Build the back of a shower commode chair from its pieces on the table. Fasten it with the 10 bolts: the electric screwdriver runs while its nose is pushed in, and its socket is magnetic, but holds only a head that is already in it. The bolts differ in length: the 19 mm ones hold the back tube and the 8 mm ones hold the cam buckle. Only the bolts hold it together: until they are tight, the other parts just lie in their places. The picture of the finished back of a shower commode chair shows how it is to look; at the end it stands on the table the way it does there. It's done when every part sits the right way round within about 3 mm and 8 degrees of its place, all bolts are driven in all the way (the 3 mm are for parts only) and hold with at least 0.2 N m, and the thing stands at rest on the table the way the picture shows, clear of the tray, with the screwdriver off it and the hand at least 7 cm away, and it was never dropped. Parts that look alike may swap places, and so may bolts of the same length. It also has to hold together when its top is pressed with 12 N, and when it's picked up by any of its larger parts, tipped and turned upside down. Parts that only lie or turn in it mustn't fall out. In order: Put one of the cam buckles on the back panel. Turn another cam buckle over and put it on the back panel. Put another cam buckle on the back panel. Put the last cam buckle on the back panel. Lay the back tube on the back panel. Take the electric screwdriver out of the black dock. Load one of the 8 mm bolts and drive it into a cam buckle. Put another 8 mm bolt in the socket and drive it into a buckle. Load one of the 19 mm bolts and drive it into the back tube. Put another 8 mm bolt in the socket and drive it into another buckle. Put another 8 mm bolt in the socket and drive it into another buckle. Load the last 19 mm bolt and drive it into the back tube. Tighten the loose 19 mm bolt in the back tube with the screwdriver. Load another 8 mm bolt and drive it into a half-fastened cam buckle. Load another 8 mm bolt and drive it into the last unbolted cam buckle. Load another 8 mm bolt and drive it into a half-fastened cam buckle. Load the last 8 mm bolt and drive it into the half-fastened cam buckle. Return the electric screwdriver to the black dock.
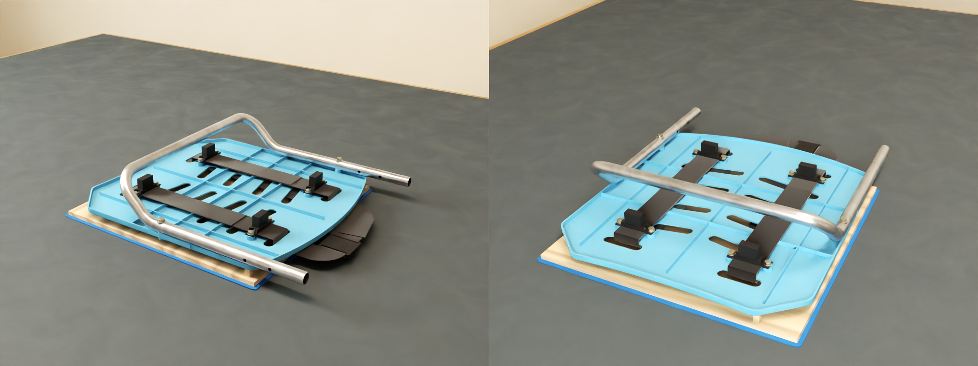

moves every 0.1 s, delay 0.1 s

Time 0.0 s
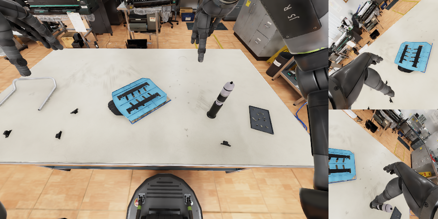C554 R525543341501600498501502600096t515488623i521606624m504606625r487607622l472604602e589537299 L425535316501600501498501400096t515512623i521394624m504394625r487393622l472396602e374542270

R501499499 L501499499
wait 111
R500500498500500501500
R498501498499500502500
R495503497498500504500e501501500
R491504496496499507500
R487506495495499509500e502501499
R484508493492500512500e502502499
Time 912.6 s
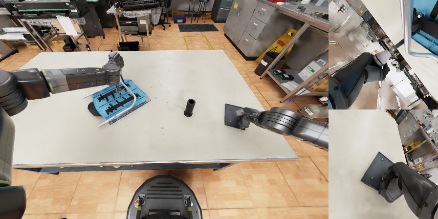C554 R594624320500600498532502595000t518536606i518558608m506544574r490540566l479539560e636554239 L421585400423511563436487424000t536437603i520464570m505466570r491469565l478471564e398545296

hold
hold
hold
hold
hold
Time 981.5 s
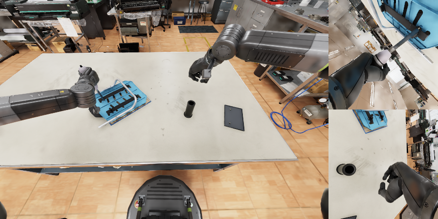C553 R544587358540591513426524563001t518536606i518559608m507544574r490540566l479539559e604528288 L396586365412512547452487413000t536437603i520464570m505466570r491469565l478471564e374548271

hold
hold
L501498499
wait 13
Ll500488483
hold
Lr499487488
L501499499
L501500499
hold
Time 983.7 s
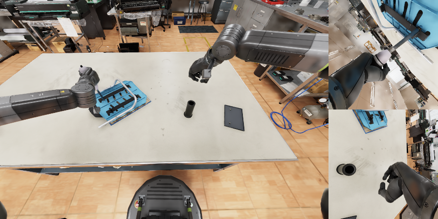C553 R544587358540591513426524563001t518536606i518559608m507544574r490540566l479539559e604528288 L396586365412511547452487413000t536437603i520464570m505466570r491469565l479471564e375548272

L500499498
L501499499
hold
L502499500
R501499499 L501499500
L500499500l499489484
L499499499
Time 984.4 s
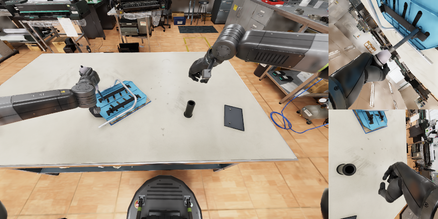C553 R544587358540591514426524563001t518536606i518559608m507544574r490540566l479539559e604528289 L396586366412512547452486413000t536437603i520464570m505466570r491469565l479471564e375548272

L500499498
hold
hold
L501499499
Lr498487489
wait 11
Lr498487488
hold
hold
hold
hold
hold
L501500499l500488484
L501502499r499487488
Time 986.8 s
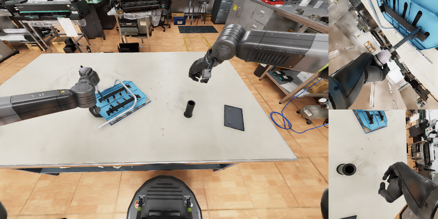C553 R544587358540591513426524563001t518536606i518559608m507544574r490540566l479539559e603528289 L396587366412512547452487413000t536437603i520464570m505466570r491469565l479471564e374549272

L500503499
L500503499
L500503499
hold
L501502499
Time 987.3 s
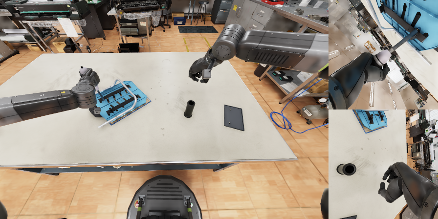C553 R544587358540591514426523563001t518536606i518559608m507544574r490540566l479539559e603528289 L395587366413512547452487413000t536437603i520464570m505466570r491469565l479471564e374549272

L501502499
R503499499499504499500
R506499499498510498500 L501502499
R511499499497519497500
R516499498496527497500e489489504 L501502499l499489484
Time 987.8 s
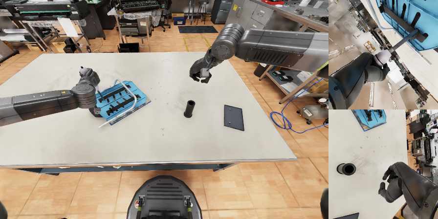C553 R546587358543590507434526570001t518536606i518559608m507544574r490540566l479539559e602527289 L395588366413513547452487413000t536437603i520464570m505466570r491469565l479471564e374549272

R519499496496532496500
R521498495497534496500
R521500493498534496500 L501503499
R522499493499535496500e490493503
R522499491500535496500 L501502499e500502502
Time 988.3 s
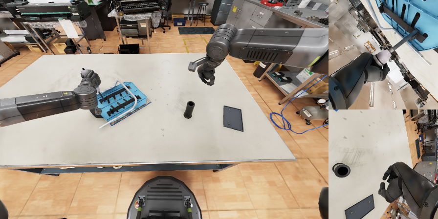C553 R554589355544588481476532591001t518536606i518559608m507544574r490540566l479539559e598524291 L396589367413512547452487413000t536437603i520464570m505466570r491469565l478471564e375549273

R521500489501535496500
R521497488502535496500
R521501487502534497500
R522502487504534497500 L501503499
R522504487505534497500e500499499
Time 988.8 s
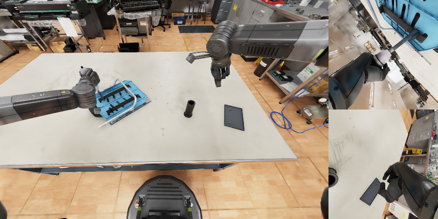C553 R564587348530586459536529589001t518536606i518559608m507544574r490540566l479539559e596521291 L396588366413512547452487413000t536437603i520464570m505466570r491469565l478471563e375548272

R522507487506534496500
R523511488507534497500
R523515490508534497500
R524520490510533497500e506508500
R524525491511533496500
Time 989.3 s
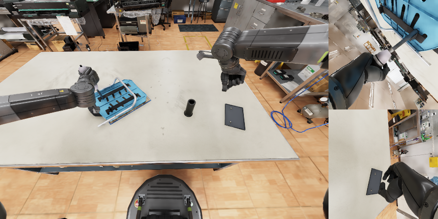C554 R572591343512590458576519563001t518536606i518559608m507544574r490540566l479539559e598520289 L396587365413513547452487413000t536437603i520464570m505466570r491469565l478471563e374548272

R524528491513533496500
R524531492513532496500 Lm500488489
R524532493514532496500 L501502499r498487489
R524533493514532496500e506516501 Ll500488484
R523533493515532496500
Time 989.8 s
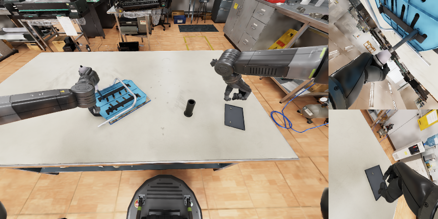C553 R584608341499597477599504513001t518536606i518559608m507544574r490540566l479539559e603530290 L395587365412513547452486413000t536437603i520464570m506466570r491469565l478471563e374548272

R521531493513529496500
R518531493511524496500 L501501499
R513524496508518497500e506520501 L500498499
R507517498505510499500 L500497499
R503510499502504500500e504513500 L500498499
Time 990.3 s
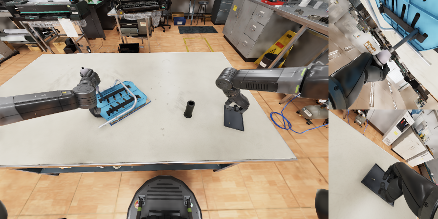C553 R592621340499600493598499478001t518536606i518559608m507544574r490540566l479539559e605536290 L395587366413512547452486413000t536437603i520464570m506466570r491469565l479471564e375548272

Li501490486m500488490
R500500498
hold
hold
hold
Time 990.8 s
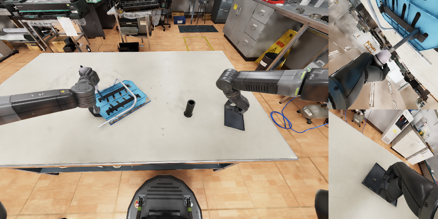C553 R592623339499600494597499476001t518536606i518559608m507544574r490540566l479539559e606539290 L396587365412512547452486413000t536437603i520464570m506466570r491469565l479471564e374548272

hold
hold
hold
Lr499487488l499489484
Lm500488489
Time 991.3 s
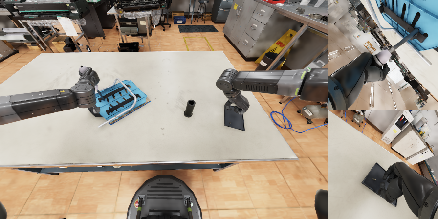C553 R592623339499600494597499476001t518536606i518559608m507544574r490540566l479539559e606539290 L396587365413512547452486413000t536437603i520464570m506466570r491469565l479471564e374548272

hold
hold
hold
hold
hold
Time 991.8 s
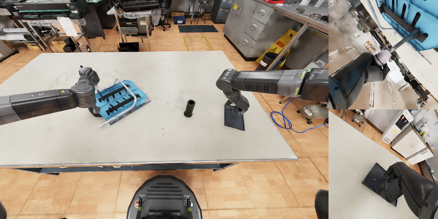C553 R592623339499600494597499476001t518536606i518559608m507544574r490540566l479539559e606539290 L396587365413512547452486413000t536437603i520464570m506466570r491469565l478471564e374548272

Li501490485
hold
hold
hold
Lm499488489
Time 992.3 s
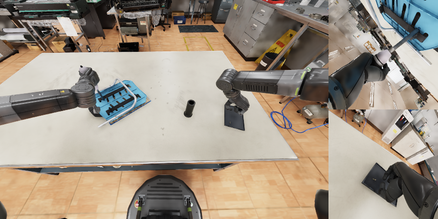C553 R592623339499600494597499476001t518536606i518559608m507544574r490540566l479539559e606539290 L396587365413512547452486413000t536437603i520464570m506466570r491469565l478471564e374548272

hold
hold
hold
hold
hold
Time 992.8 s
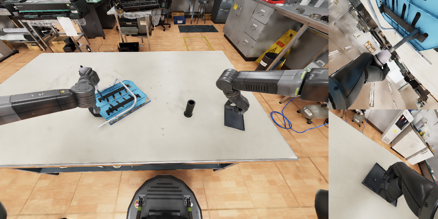C553 R592623339499600494597499477001t518536606i518559608m507544574r490540566l479539559e606539290 L396587365413512547452486413000t536437603i520464570m505466570r491469565l478471564e374548272

Lm500488489
hold
hold
hold
Ll500488484
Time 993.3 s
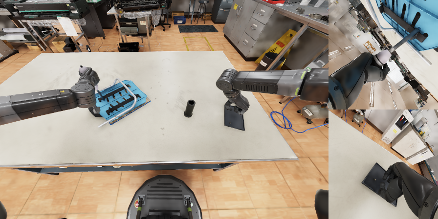C553 R592623339499600494597499476001t518536606i518559608m507544574r490540566l479539559e606539290 L396587365413512547452486413000t536437603i520464570m505466570r491469565l478471564e374548272

hold
hold
hold
hold
hold
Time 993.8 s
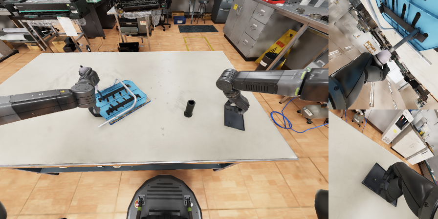C553 R592623339499600494597499476001t518536606i518559608m507544574r490540566l479539559e606539290 L396587365413512547452486413000t536437603i520464570m505466570r491469565l479471564e374548272

hold
hold
hold
hold
hold
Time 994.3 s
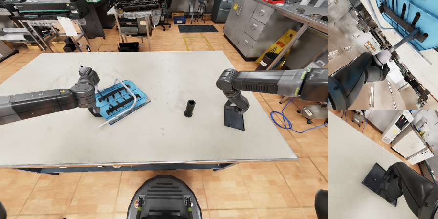C553 R592623339499600494597499476001t518536606i518559608m507544574r490540566l479539559e606539290 L396587365413512547452486413000t536437603i520464570m505466570r491469565l479471564e374548272

hold
Li502490485
Ll499489484
hold
hold
